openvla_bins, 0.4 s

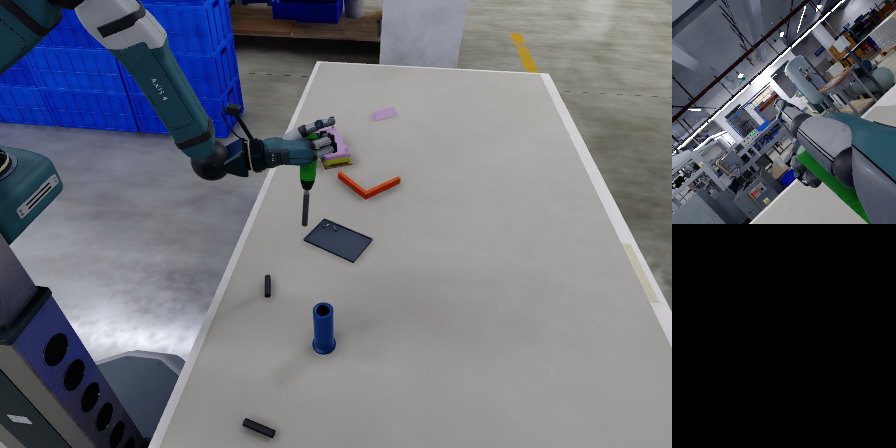R -12 -181 901, 71 -45 55, 71 40 -58, 0, tips 67 95 80, 22 47 79, 5 46 78. Base. Camera 1551, 0 -75 -66

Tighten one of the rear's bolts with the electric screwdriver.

115 81 181 123 110 107 0 128 128 128 128 128 128 128 128 127 128 128 128
